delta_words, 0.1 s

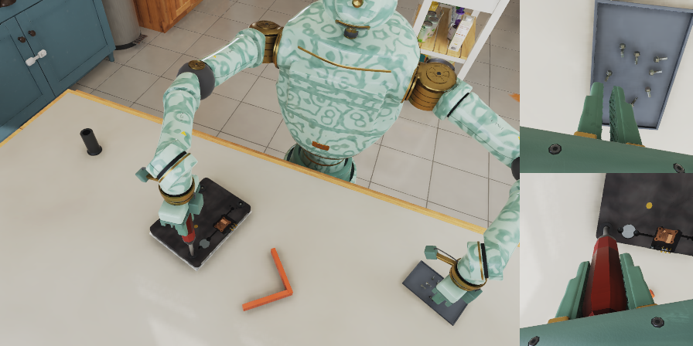R -139 716 424, 0 100 0, 22 0 98, 30. L 490 872 321, 0 100 0, 81 0 58, 9. Base. Camera 1671, 3 78 63, 100 -4 0

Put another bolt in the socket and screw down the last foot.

R left 1 down 4 away 1 tipaway 0 close 10 L left 1 down 10 away 1 cw 1 open 1 B500500500
